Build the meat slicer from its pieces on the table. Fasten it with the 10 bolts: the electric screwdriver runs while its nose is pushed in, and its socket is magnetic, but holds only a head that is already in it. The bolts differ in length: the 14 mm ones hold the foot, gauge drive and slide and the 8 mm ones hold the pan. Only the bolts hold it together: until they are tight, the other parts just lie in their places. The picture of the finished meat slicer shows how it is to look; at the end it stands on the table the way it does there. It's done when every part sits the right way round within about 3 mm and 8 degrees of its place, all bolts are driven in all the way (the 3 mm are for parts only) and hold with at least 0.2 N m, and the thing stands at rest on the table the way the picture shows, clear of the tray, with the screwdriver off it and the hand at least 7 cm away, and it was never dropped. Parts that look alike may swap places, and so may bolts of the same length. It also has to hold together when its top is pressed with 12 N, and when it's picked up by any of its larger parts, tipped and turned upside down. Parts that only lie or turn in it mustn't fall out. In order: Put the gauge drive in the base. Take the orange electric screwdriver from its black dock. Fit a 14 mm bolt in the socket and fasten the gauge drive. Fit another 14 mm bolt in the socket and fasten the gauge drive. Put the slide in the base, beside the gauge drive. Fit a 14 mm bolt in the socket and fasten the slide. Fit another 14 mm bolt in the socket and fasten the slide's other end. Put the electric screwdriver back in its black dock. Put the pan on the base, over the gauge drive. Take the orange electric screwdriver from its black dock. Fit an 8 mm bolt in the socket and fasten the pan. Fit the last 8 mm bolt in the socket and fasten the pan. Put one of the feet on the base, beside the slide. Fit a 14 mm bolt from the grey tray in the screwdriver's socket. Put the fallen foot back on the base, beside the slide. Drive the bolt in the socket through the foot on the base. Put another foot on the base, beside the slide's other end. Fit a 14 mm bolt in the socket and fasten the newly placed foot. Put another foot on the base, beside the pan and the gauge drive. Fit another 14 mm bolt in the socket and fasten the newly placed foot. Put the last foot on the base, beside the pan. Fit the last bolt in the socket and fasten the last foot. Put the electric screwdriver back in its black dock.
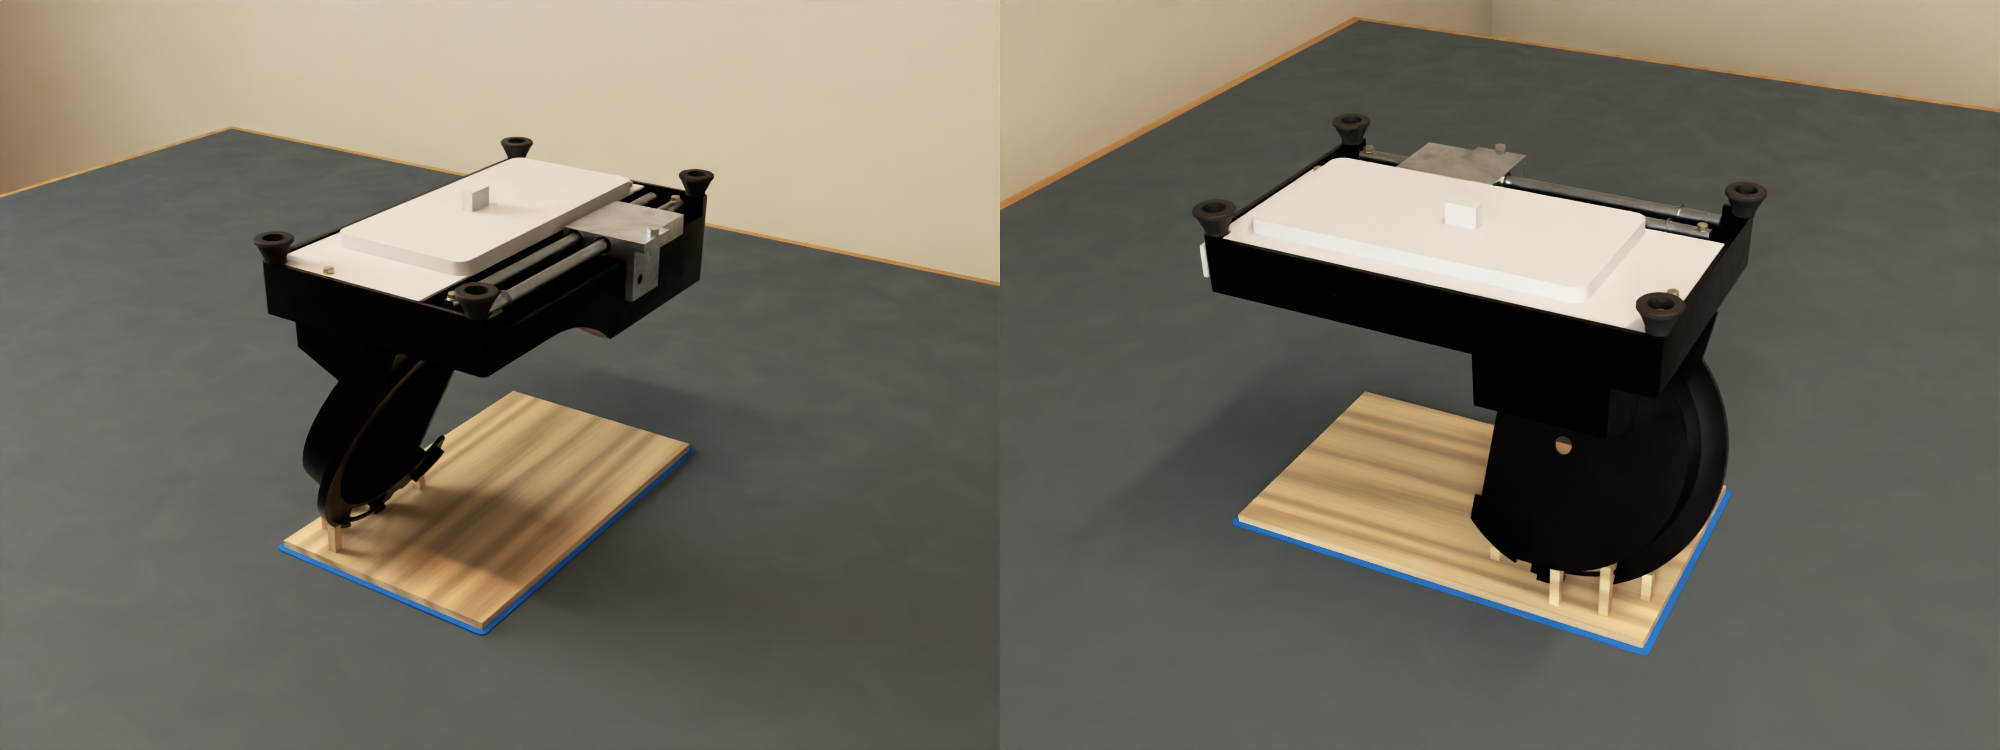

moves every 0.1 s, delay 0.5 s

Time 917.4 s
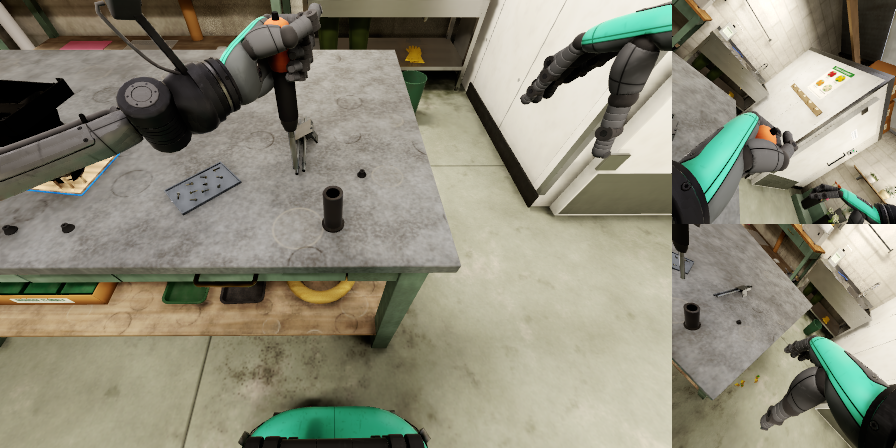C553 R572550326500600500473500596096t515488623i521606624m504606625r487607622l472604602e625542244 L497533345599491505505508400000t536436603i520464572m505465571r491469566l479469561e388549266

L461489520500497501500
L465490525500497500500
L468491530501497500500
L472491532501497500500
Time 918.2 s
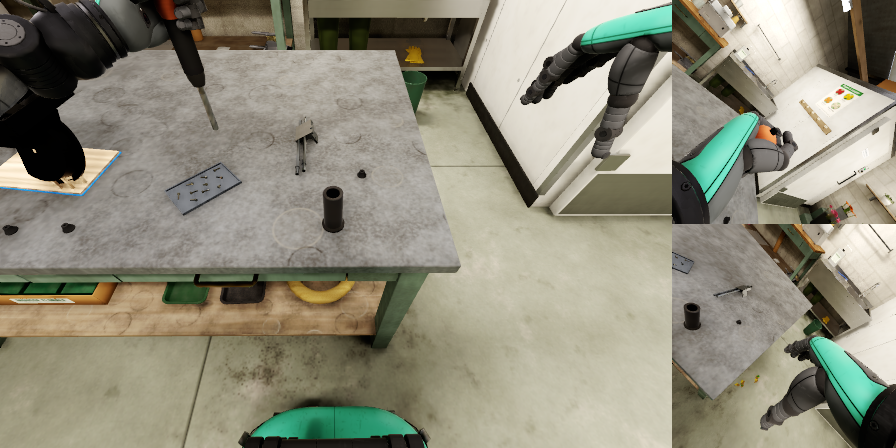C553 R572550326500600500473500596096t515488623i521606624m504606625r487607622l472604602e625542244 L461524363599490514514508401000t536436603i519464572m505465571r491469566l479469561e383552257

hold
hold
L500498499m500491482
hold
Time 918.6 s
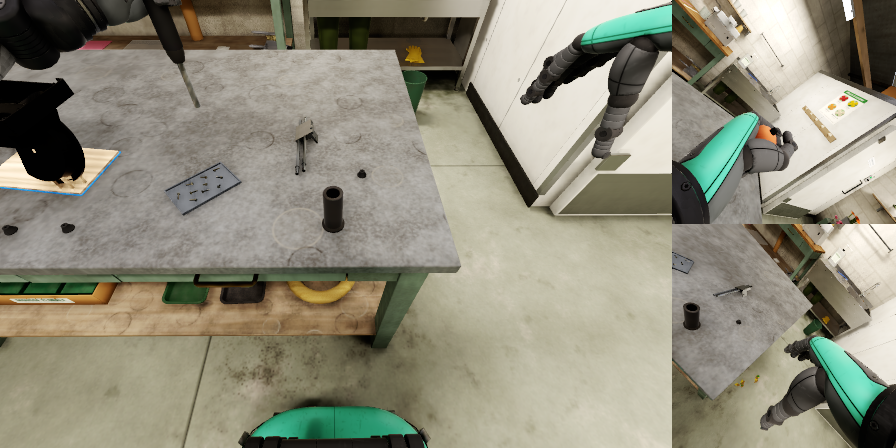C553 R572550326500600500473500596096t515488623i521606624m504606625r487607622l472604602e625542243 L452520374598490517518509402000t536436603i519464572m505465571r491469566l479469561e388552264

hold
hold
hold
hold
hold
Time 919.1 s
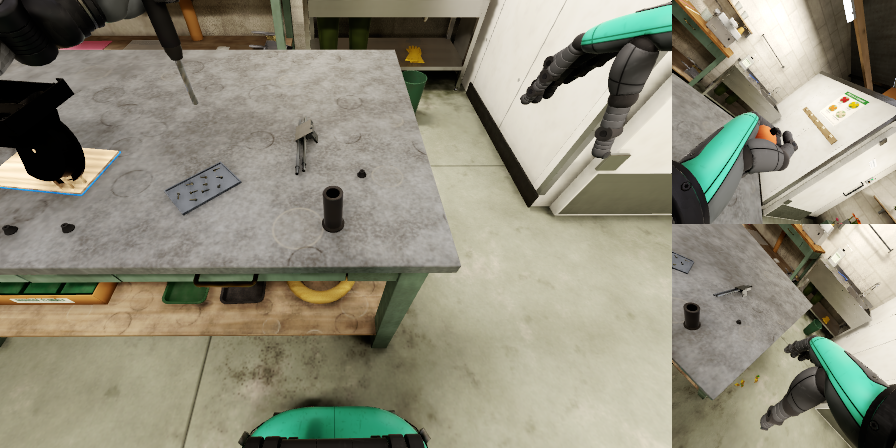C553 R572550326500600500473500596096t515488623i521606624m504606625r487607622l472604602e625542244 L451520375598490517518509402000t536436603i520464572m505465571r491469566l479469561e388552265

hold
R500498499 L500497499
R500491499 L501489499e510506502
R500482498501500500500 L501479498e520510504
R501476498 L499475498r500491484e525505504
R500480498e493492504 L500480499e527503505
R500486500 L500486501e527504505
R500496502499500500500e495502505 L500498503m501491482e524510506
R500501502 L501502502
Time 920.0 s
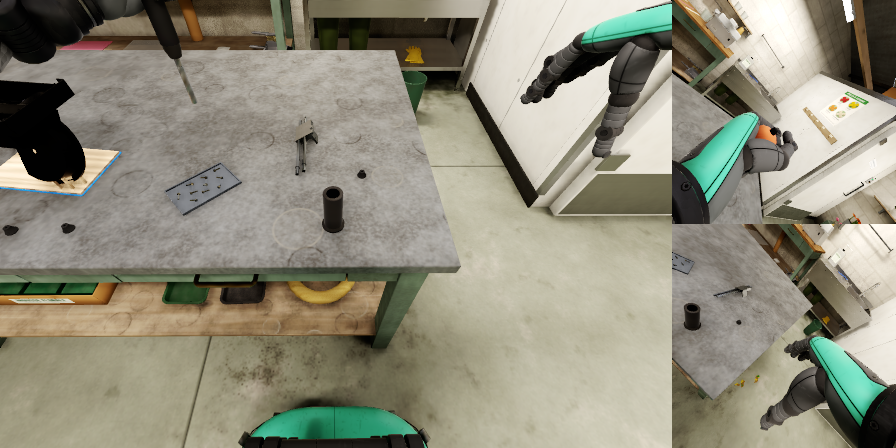C553 R572550326500600500473500596096t515488623i521606624m504606625r487607622l472604602e625542244 L451519376598491517518509402000t536436603i520464572m505465571r491469566l479469561e390554265

R500501501
hold
L500497498r501491485
hold
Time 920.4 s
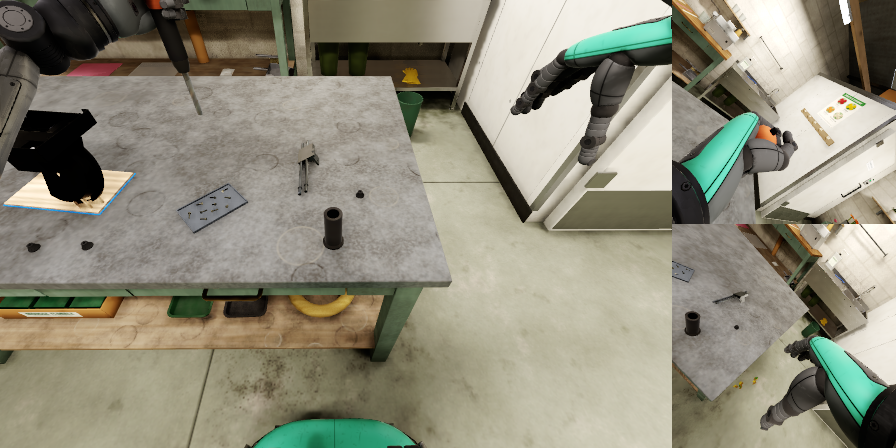C550 R572552331500600501474499596096t515488623i521606624m504606625r487607622l472604602e622548250 L451521381598491518518509402000t536436603i520464571m505465571r491469565l479469561e404568273

hold
B501502500
B502508500
B504516500
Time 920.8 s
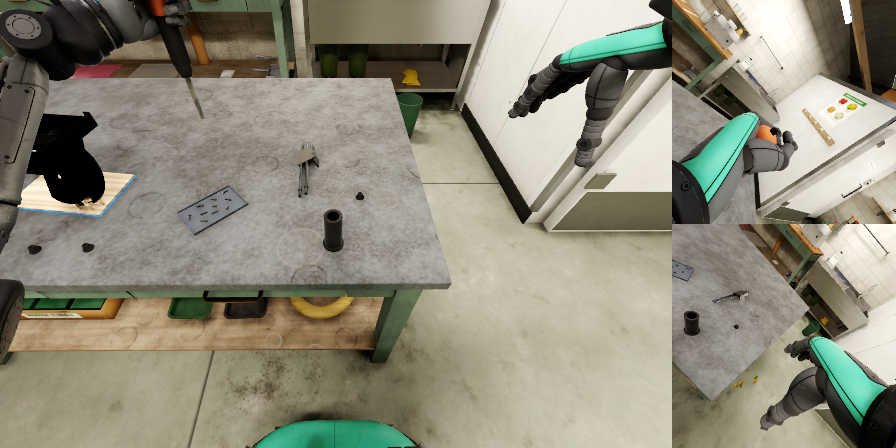C551 R572552331500600500473500596096t515488623i521606624m504606625r487607622l472604602e622549250 L451522381598490518518508402000t536436603i520464571m506465571r491469565l479469561e404569273

Lm500491482 B506523500
B508530500
Lr501490485l499490487 B510536499
B512542499
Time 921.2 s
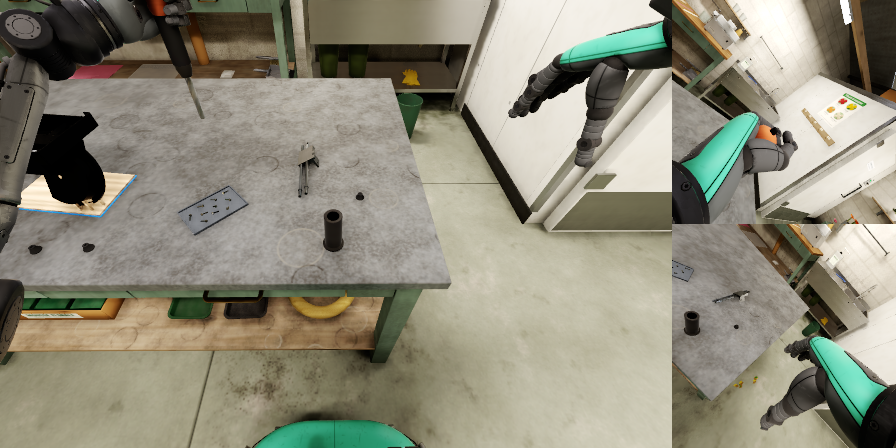C551 R572552331500600500473500596096t515488623i521606624m504606625r487607622l472604602e622549250 L451522381598490518518509402000t536436603i520464571m506465571r491469566l479469561e404569273

B513548500
B514554500
Li502493482 B515559499
B517562499
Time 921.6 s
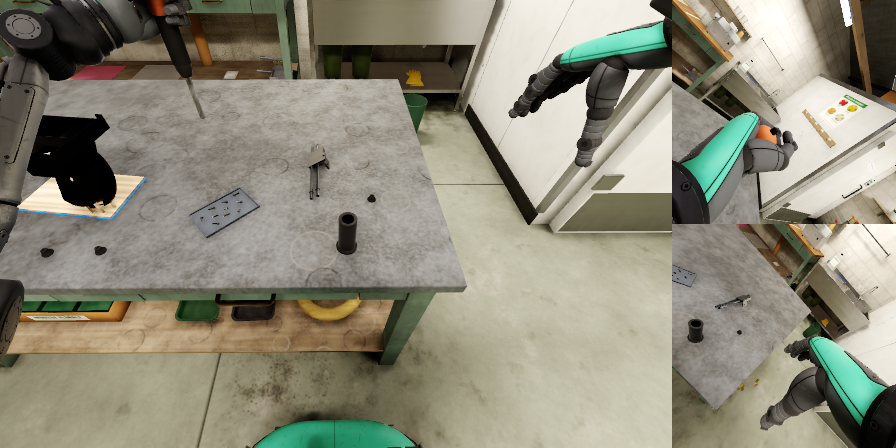C551 R572552331500600500473500596096t515488623i521606624m504606625r487607622l472604602e620549251 L451522381598490518518509402000t536436603i520464571m505465571r491469566l479469561e402569274

B518565500
B518568500
B518569499
B519569499
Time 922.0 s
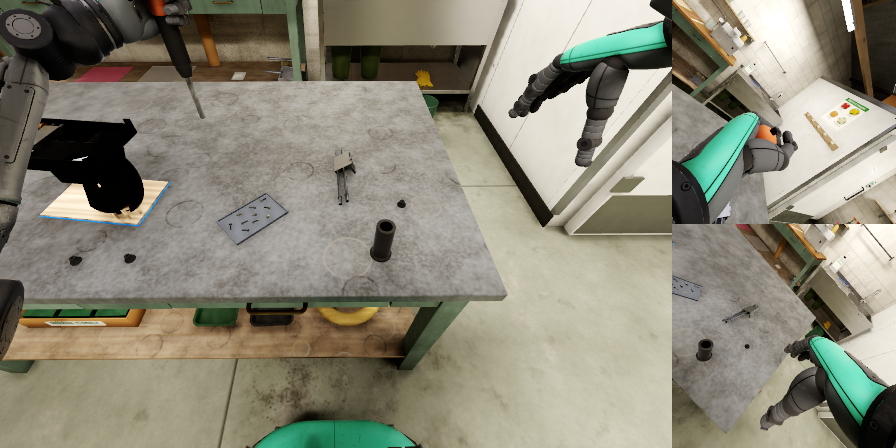C551 R572552331500600500473500596096t515488623i521606624m504606625r487607622l472604602e621549250 L451522381598491518518509402000t536436603i520464571m505465571r491469566l479469561e404569273

Li501493482r501490486 B519570500
B518569500
L500499500 B518567499
B517564499
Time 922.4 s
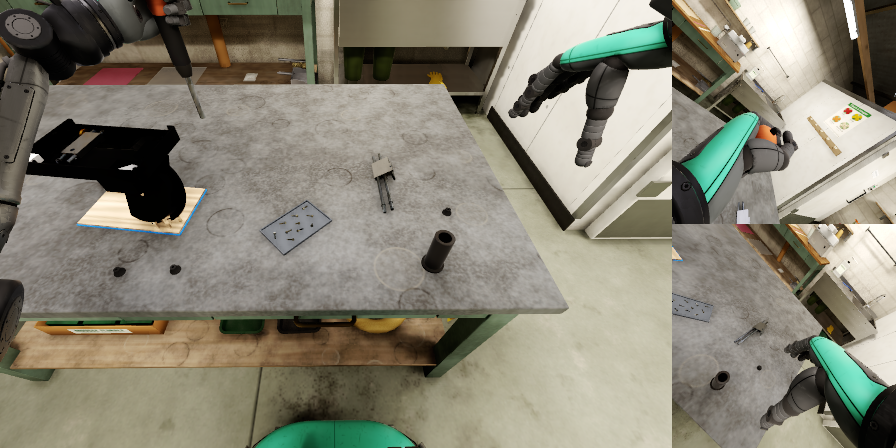C551 R572552331500600500473500596096t515488623i521606624m504606625r487607622l472604602e622549250 L451522381598491518518509402000t536436603i520464572m505465571r491469566l479469561e404569273

B516561499
B515557500
B514552500
B513546500
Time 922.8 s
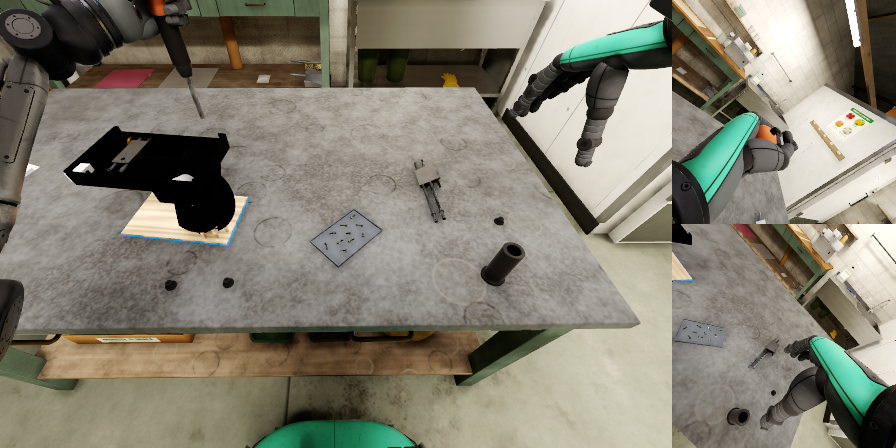C551 R572552331500600500473500596096t515488623i521606624m504606625r487607622l472604602e622549250 L451522381598490518518509402000t536436603i520464572m505465571r491469566l479469561e404569273

B511541499
B509535499
B507527500
B506520500
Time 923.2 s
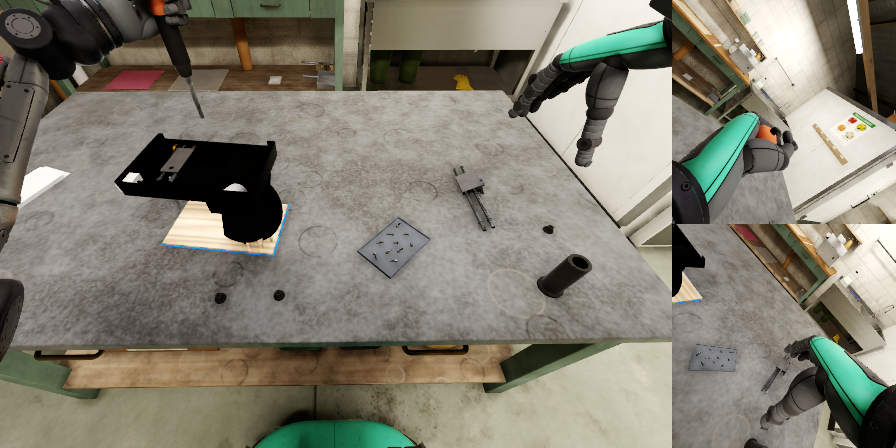C551 R572552331500600500473500596096t515488623i521606624m504606625r487607622l472604602e622549250 L451522381598490517518509402000t536436603i520464572m505465571r491469566l479469561e405569273

B504513500
B501506500
hold
hold
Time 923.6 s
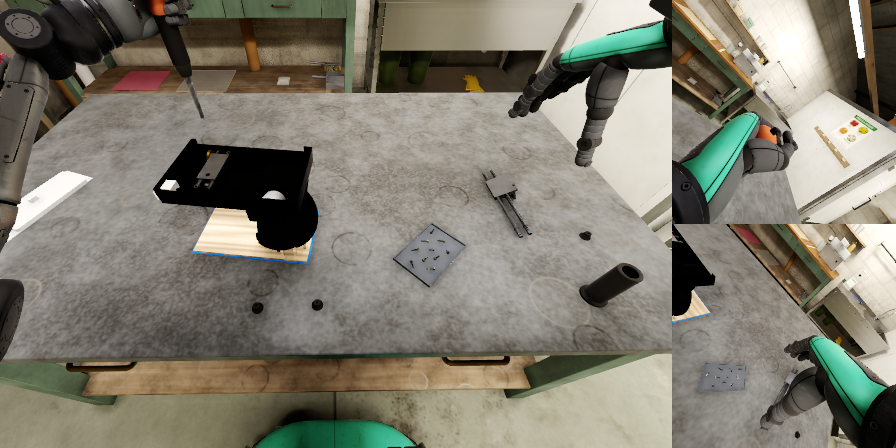C551 R572552331500600500473500596096t515488623i521606624m504606625r487607622l472604602e623549250 L451522381598490517518508402000t536436603i520464572m505465571r491469566l479469561e405569273

hold
Li500493482
hold
Lt497490494
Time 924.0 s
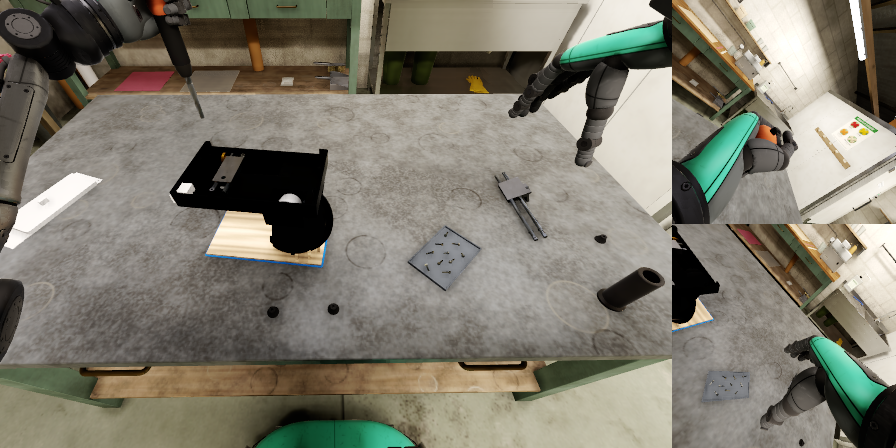C551 R572552331500600500473500596096t515488623i521606624m504606625r487607622l472604602e623549250 L451522381598490518518508402000t536436603i520464572m505465571r491469566l479469561e405569273

Li501493482
hold
hold
Lt498490493
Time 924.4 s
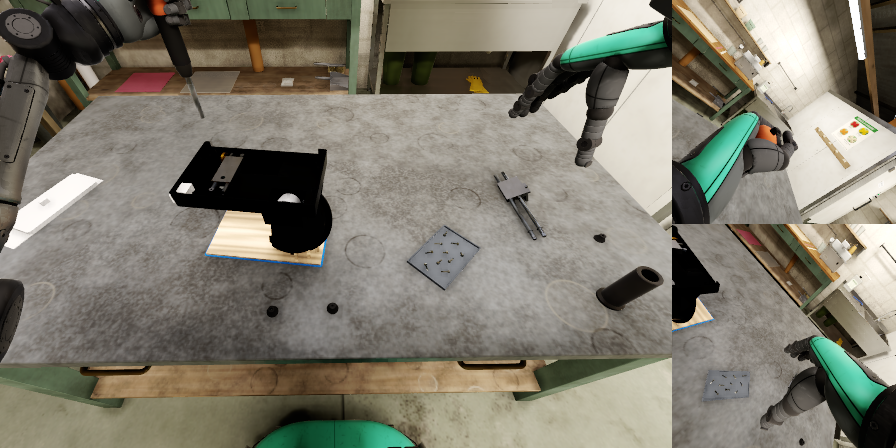C551 R572552331500600500473500596096t515488623i521606624m504606625r487607622l472604602e622549250 L451522381598490518518509402000t536436603i520464572m505465571r491469566l479469561e404569273

hold
hold
hold
hold
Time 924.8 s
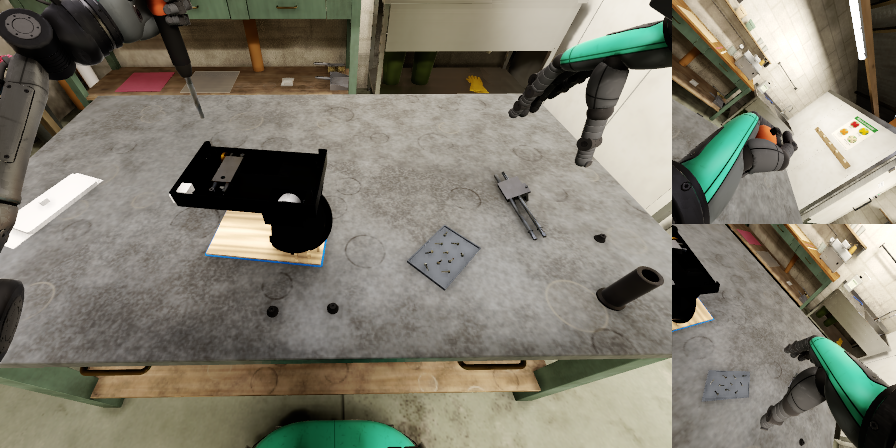C551 R572552331500600500473500596096t515488623i521606624m504606625r487607622l472604602e622549250 L451522381598490518518509402000t536436603i519464572m505465571r491469566l479469561e404569273

hold
hold
hold
hold
hold
hold
hold
hold
hold
Li502493482
hold
hold
hold
hold
Li501493482
hold
hold
hold
hold
hold
hold
hold
hold
hold
hold
hold
hold
Lt498490494
hold
hold
hold
Lt498490494
hold
hold
hold
Lm501491482
Lt498490493
hold
hold
hold
Li501493483
hold
Lr501491485
Lm500491482
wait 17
Lr501490486
hold
hold
hold
hold
Lt497490494
hold
hold
hold
hold
hold
Lt498490494
Ll498490488
hold
hold
Ll499490487
hold
hold
hold
Lt498490493
hold
hold
hold
Ll499490487
hold
hold
hold
Ll499490486
hold
hold
hold
Rm500499500
Ri498500500m500488501r500493501l500499501
Ri496500500m500457488r500467498l502482507
Ri495500500m501442464r502439474l505451500
Rm502458455r502446453l507438474
Ri498500500m502482466r504471453l505458454
Rm501496486l503485462
Rm500498493r500499491l500501482
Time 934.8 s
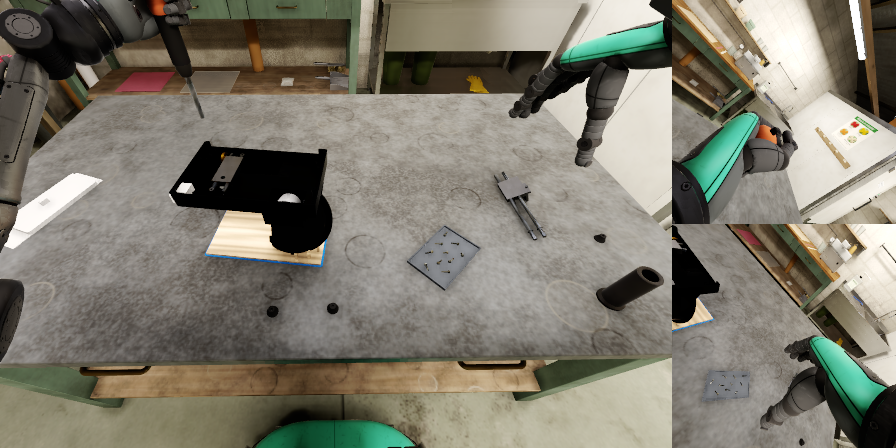C551 R572552331500600500473500596096t515488623i520606624m504598626r488602622l472603603e622549250 L451522381598490518518509402000t536436602i520464572m505465571r491469566l478469561e404569273

Rr500500495l501501493
Rm500500497r500501496
Ll500490486
hold
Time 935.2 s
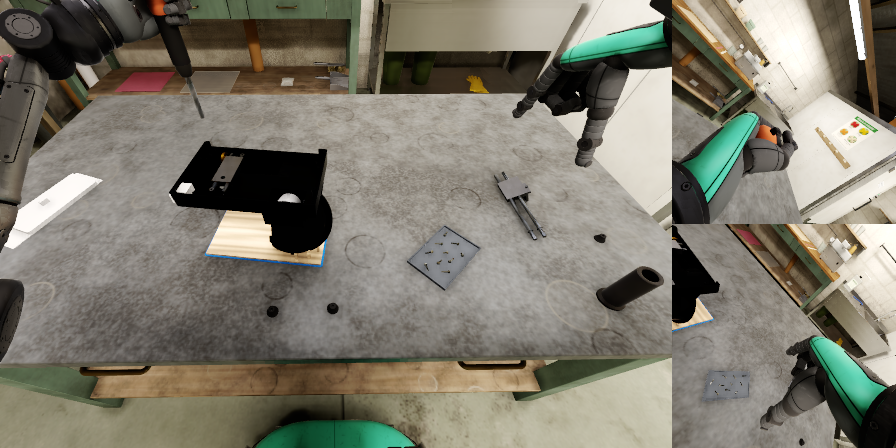C551 R572552331500600500473500596072t515488623i515605624m506544579r490540572l478538567e622549250 L451522381598490518518509402000t536436602i520464572m505465571r491469566l478469561e404569273

hold
Ll499490486
hold
hold
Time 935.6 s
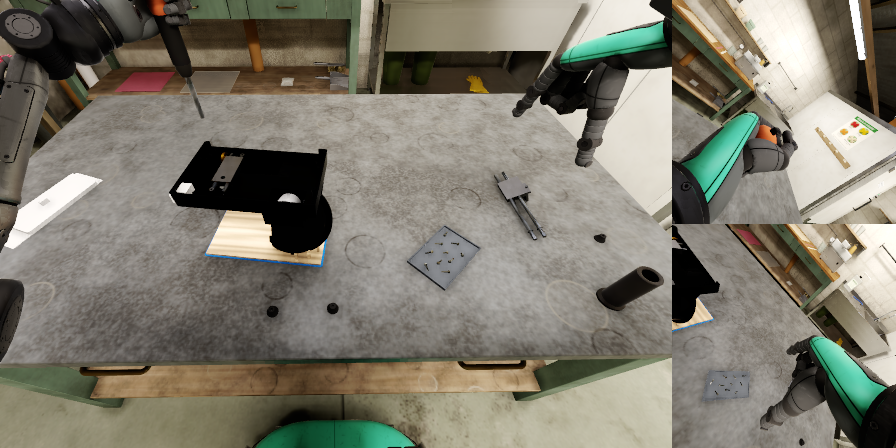C551 R572552331500600500473500596072t515488623i515606624m506544574r490540567l479539560e622549250 L451522381598490518518509402000t536436602i520464572m505465571r491469566l479469561e404569273

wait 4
Lt497490494l499490487
R500502499t500504501i500497501 L498499499500500500500
R498509499500498500500t500505501i500496501 L491498499501499498500
R496518499500496500500t500504501i500496501 L482497498501497495500
R494531499501494500500t500507501i500494501 L470496497502495491500
R493542499501493501500t500506500i500493500 L463496494503494489500t498490494
R491548499501492501500 L464497489503495489500i502493482
R490551499501491501500t500504500i500495500 L471497482504498493500
R491552499501490501500t500505500i500494497 L484497472505501499500
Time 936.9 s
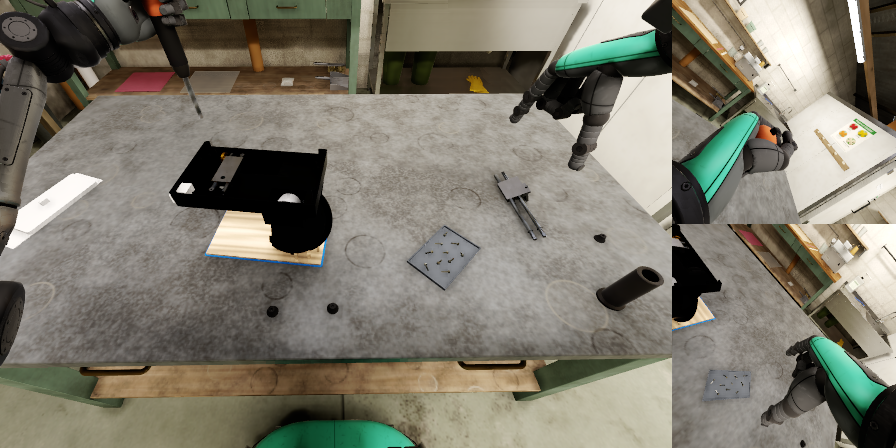C551 R571555331500600500471500596066t515492624i515602625m506544574r490540566l479539560e622549249 L448522381597488519520509402000t536436603i520464572m505465571r491469566l478469561e404570273

R492551499501490500500t500505499i500493496 L496497463506503505500
R492551499501491500500t500505497i500494493 L504497455507505509500
R491551499502491501500t499505493i499495492 L506497451507507511500
R490551500502491501500t499504493i499496492 L508499451507508511500e488506472
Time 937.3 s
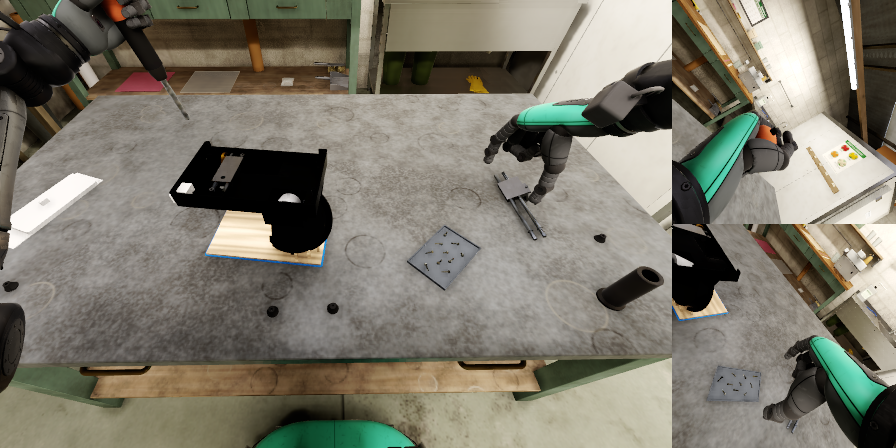C551 R568574331499600501461499592055t515498624i516594625m506544574r490540566l479539560e624551242 L433520378593472525529509405000t536436603i520464572m505465571r491469566l478469561e404575268

R490551500501491501500t500503494i500496493 L509500451507507511500
R490549500501491501500t500506491i501496493 L510499451507507511500
R492544499501492500500t501506492i501496495 L511498451507508512500t498490493
R494532499501495500500t501505493i501496497 L511497451507508512500
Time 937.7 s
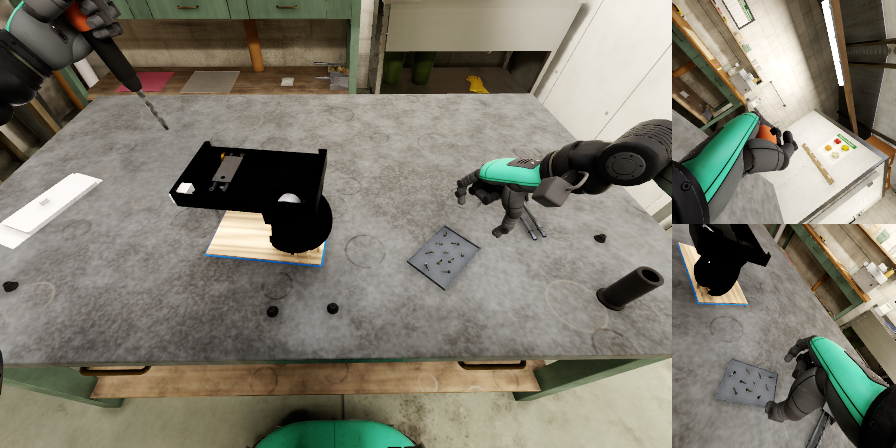C551 R564596331498600502448498585044t516505622i516585619m506544574r490540566l479539560e623557239 L431520361595477519523519405000t536436603i520464572m505465571r491469566l478469561e400580258

R496520499501497500500t501504496i501496499 L509497450507508511500
R498509499t501504498i501495500 L508498450507508511500i501493483
Rt500504499i500495500 L509501451507508512500
Rt500505499i500495500 L513505455507508512500
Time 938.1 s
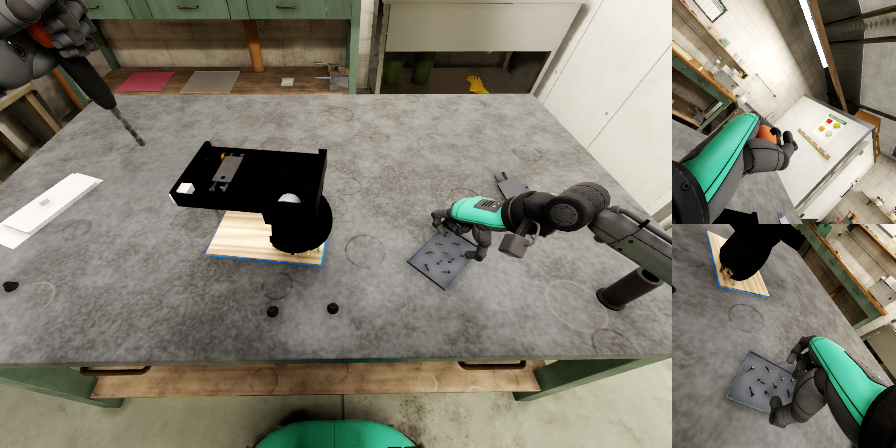C551 R559618331497600503437496577034t515512612i516579609m506544574r490540566l479539560e619566238 L435520340599490508511530405000t536436603i520464572m505465571r491469566l478469561e396583246

Ri500495500 L518512461507509511500e505507483
Rt501503500i501495500 L524520469507510511500
Rt501502500i501495500 L529526476508510511500
Rt501503500i501495500 L531531480508510511500
